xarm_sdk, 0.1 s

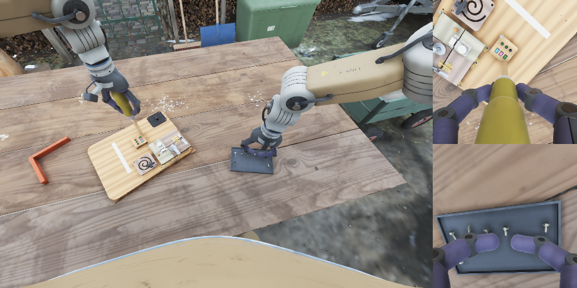R 413 -139 18, 3 12 -99, -28 -95 -12, 12, tips 0 -14 130, 0 14 131. L 493 280 158, 0 0 -100, 19 98 0, 21, tips 0 19 146, 0 -20 146. Base. Head 0 57. Camera 93 0 584, 54 0 -84, 0 -100 0
right.set_servo_cartesian([412.8, -138.8, 17.6, -173.1, 0.1, -16.2])
right.set_gripper_position(78)
right.move_thumb(0.0, -14.3, 130.4)
right.move_index(0.0, 13.9, 130.5)
left.set_servo_cartesian([492.5, 279.7, 157.5, 180.0, 0.3, 169.2])
left.set_gripper_position(145)
left.move_thumb(0.0, 18.5, 145.5)
left.move_index(0.0, -19.5, 146.0)
base.move(0.0, 0.0, 0.0)
head.move(-0.1, 57.0)

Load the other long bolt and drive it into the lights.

right.set_servo_cartesian([412.8, -138.9, 17.5, -173.2, 0.1, -16.2])
right.set_gripper_position(75)
right.move_thumb(0.0, -14.5, 130.7)
right.move_index(0.0, 13.6, 130.8)
left.set_servo_cartesian([490.7, 279.5, 148.6, 179.9, 0.1, 169.2])
left.set_gripper_position(47)
left.move_thumb(0.0, -11.4, 129.6)
left.move_index(0.0, 24.4, 117.3)
base.move(0.0, 0.2, 0.0)
